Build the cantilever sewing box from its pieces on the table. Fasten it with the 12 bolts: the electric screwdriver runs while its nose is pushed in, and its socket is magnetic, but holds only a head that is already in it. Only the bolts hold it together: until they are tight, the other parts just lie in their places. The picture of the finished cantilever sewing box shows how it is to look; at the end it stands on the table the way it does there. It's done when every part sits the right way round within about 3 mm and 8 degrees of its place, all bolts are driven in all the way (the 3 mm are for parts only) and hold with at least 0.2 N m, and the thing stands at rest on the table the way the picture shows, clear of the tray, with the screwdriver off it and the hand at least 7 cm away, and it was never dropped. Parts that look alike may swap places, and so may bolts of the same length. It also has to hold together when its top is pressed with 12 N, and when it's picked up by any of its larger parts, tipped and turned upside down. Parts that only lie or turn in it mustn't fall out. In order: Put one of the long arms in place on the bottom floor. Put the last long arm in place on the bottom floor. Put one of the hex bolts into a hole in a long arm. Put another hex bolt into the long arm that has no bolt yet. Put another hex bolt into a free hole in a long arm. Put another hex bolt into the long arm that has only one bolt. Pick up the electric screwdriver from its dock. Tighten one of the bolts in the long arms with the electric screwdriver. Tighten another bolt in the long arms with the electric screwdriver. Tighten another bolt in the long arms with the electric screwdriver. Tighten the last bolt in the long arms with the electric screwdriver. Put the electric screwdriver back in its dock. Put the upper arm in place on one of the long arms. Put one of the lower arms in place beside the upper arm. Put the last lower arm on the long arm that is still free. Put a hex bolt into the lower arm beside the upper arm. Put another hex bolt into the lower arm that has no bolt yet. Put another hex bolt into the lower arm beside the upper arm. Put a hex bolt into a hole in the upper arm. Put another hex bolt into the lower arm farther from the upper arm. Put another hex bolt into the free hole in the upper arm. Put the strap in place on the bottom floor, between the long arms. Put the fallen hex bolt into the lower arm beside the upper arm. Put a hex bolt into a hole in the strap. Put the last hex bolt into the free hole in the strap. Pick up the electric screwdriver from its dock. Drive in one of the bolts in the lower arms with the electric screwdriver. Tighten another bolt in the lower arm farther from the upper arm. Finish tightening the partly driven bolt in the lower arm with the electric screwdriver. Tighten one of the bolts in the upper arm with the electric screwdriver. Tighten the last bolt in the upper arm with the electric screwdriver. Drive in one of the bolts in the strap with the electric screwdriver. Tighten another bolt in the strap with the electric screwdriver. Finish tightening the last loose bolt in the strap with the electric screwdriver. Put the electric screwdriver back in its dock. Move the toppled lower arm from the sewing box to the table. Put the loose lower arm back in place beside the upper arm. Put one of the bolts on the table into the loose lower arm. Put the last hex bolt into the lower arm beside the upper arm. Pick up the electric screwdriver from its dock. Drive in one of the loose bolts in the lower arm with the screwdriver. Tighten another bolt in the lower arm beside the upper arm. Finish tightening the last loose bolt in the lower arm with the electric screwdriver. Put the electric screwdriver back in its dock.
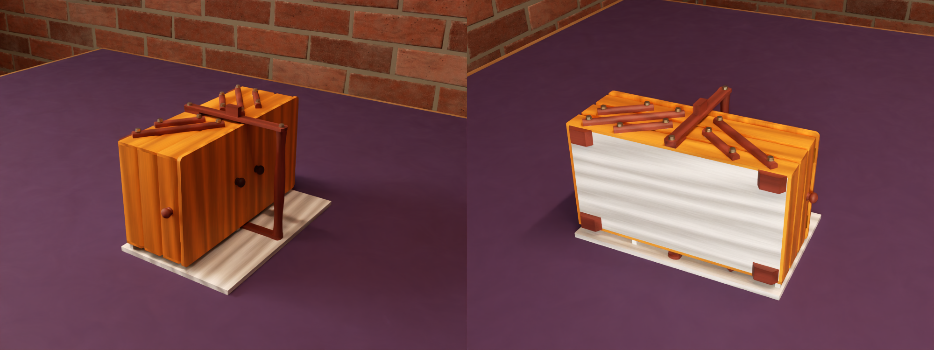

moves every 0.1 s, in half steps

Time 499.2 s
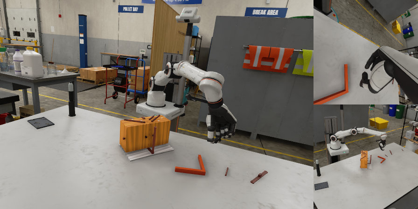C517 R578596435498594467572525565005t525547655i526586657m509562605r486557593l470556585e529525530

R512512485503536495500
R510514484503536495500
R511514482504536493500
R513514483504534493500
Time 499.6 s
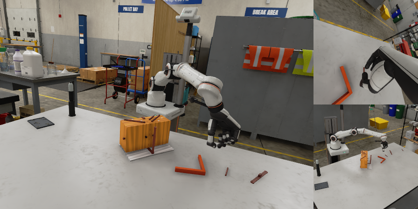C517 R580599432493596472586520546005t525547655i526586657m509562605r486557593l470556585e529527529

R515514483503536495500
R515514483503536495500
R513514483506534493500
R511514482506534493500
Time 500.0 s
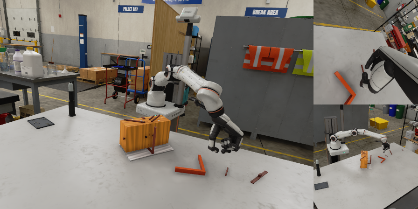C517 R583603427490598480597514518005t525547655i526586657m509562605r486557593l470556585e529530528

R513512481504534493500
R513514483504534493500
R513516483506536493500
R513516483506536491500
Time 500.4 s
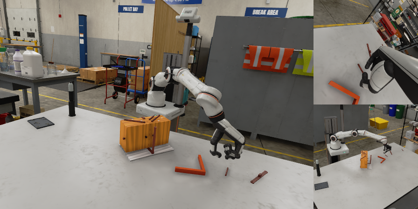C517 R585607424490599488599509495005t525547655i526586657m509562605r486557593l470556585e529532527

R513516481504534491500
R511518480504534491500
R513520483507534489500
R512520485504530491500
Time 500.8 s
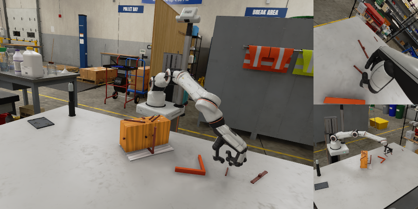C517 R589612419496600498594503466005t525547655i526586657m509562605r486557593l470556585e530535526

R507524487504526493500
R506518493502516494500
R502508499499506498500
hold
